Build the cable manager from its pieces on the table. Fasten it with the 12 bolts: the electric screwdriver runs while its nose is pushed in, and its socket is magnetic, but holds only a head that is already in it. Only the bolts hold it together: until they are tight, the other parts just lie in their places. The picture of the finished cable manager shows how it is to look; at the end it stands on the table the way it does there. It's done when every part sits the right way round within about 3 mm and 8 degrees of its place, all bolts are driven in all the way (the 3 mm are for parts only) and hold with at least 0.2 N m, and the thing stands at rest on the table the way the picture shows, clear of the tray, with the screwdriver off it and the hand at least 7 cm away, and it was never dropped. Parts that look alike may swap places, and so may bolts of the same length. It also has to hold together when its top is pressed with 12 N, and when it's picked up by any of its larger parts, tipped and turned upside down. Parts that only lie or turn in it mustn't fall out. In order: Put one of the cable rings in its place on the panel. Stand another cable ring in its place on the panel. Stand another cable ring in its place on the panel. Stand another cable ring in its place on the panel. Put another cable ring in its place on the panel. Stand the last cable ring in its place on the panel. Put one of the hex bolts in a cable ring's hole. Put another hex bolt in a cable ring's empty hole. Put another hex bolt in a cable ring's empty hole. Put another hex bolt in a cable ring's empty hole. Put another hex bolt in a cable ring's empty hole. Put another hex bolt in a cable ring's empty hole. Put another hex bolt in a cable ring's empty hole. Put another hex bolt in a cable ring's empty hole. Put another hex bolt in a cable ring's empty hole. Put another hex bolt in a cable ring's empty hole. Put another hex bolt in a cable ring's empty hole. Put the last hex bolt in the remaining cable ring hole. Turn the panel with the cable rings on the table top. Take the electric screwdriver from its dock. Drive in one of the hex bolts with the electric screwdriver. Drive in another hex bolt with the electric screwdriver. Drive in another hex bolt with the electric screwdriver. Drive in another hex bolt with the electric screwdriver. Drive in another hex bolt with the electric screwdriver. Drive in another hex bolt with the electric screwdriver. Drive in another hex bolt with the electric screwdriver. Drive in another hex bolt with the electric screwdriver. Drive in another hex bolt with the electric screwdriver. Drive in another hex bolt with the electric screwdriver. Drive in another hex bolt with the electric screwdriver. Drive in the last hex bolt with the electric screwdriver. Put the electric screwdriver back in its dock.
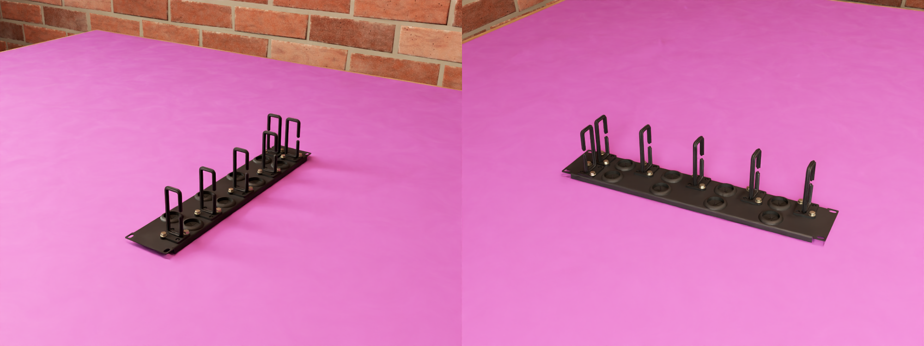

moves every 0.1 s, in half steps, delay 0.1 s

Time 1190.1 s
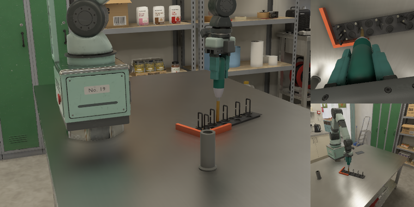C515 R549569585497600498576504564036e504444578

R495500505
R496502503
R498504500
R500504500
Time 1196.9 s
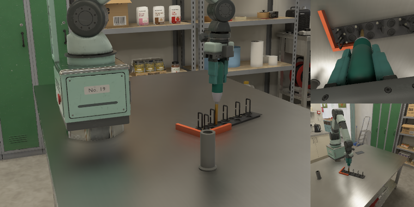C515 R548572586496600498576504564036e506446579

hold
hold
hold
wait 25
R503504504498500500500
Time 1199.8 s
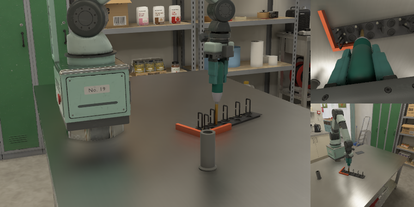C515 R548572586496600498576504564036e506446579

R509496507495500505500e509508507
R518496513490500514500
R525502520485500519500
R530506528479500523500
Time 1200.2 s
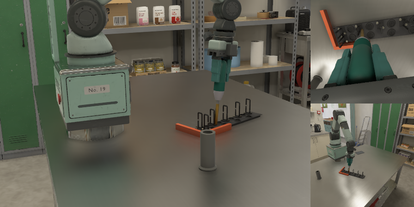C515 R551572588486599490575517563036e510450583

R535510531478500526500
R535510529480500525500
R534508527481500523500
R525498520488500514500
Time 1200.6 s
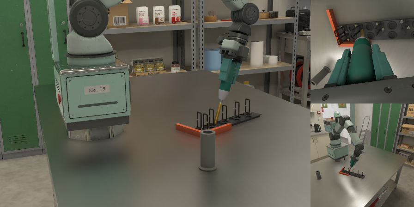C515 R558574594469592476570540559036e519460592

R512484510
R495460497505500493500
R480436487514500484500
R474418478520500475500
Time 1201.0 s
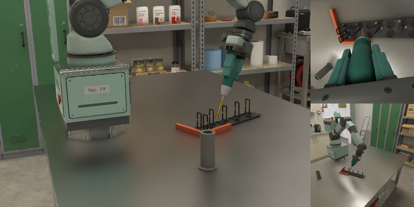C515 R558566594471593477571538560036e516458592

R474414476522500472500
R465426469522500472500
R448448461522500472500
R439480461520500475500
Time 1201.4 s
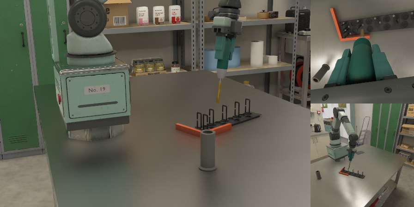C515 R550552588491599493576511564035e496438581

R438504463519500479500
R454530475512500488500
R476554489505500493500
R494562499
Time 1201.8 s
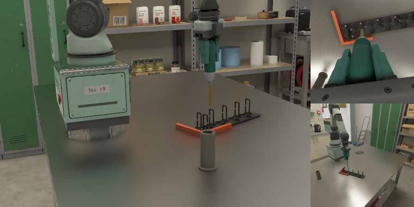C515 R540558582503600503577495564036e489434575

R502554502
R502540502
R500522500
R500510500
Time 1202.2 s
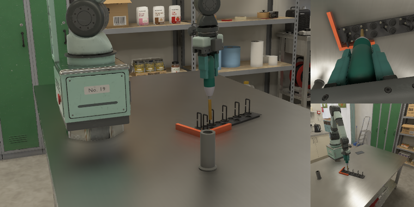C515 R540567582503600503577496564036e496438576

hold
hold
hold
hold
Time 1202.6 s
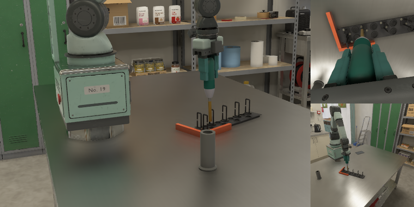C515 R541568582503600503577495564036e497439576

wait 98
R498498502
R495500507
R493500507
R493502507
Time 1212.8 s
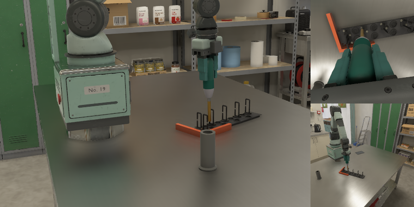C515 R540568583503600503577495564036e497439577

R495502505
R498502502
R500502500
R500504500
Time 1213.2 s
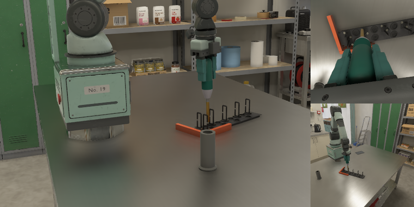C515 R539569584503600503577495564036e498439577

R498504500
R498504498
R498502498
R498504500
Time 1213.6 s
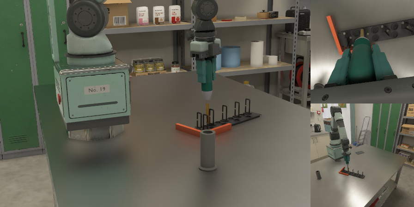C515 R539570584504600503577495564036e499440577

R500504500
R500506500
R500508500
R500508500
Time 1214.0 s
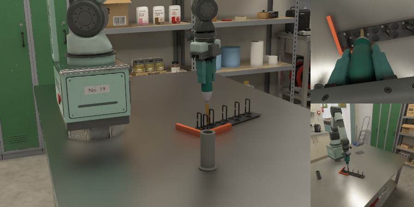C515 R539571584504600503577495564036e499440577

hold
R500508500
hold
R500508502
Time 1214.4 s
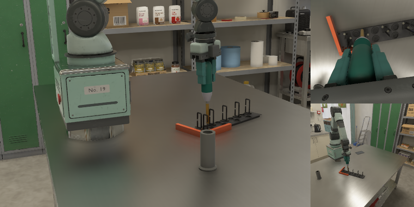C515 R539572584504600503577495564035e499440577

R498508502
hold
hold
hold
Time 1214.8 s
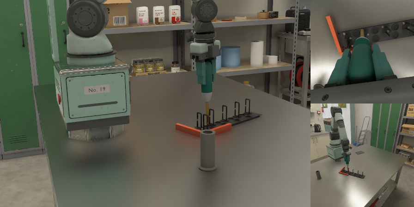C515 R539572584504600503577496564036e499440578

hold
hold
hold
hold
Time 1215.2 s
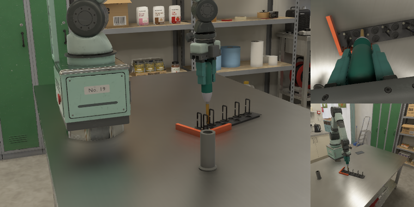C515 R539572584504600503576495564036e500440578

hold
hold
hold
hold
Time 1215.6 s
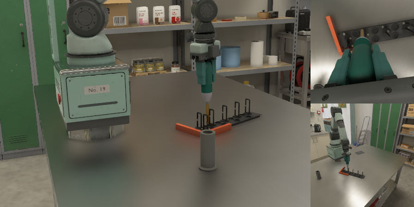C515 R539572584504600503577495564036e500440578

R500508500
hold
R500506500
hold
